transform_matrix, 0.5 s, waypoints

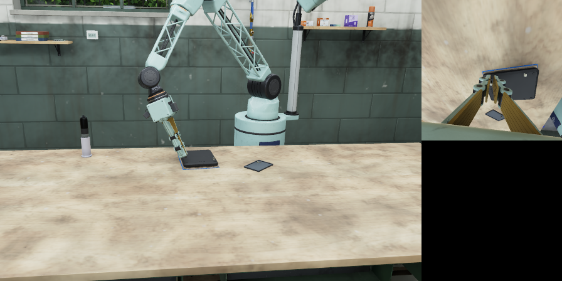R 402 -560 66, 23 35 -91, -89 45 -5, 8. Base. Camera 1873 -915 580, -91 30 -29, 31 95 2
matrix: -0.393 -0.891 0.228 0.402 -0.822 0.451 0.348 -0.560 -0.413 -0.050 -0.909 0.066; gripper: 0.008
base: 0.000 0.000 0.000

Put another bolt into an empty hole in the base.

matrix: -0.397 -0.890 0.227 0.403 -0.824 0.454 0.339 -0.560 -0.404 -0.052 -0.913 0.062; gripper: 0.007
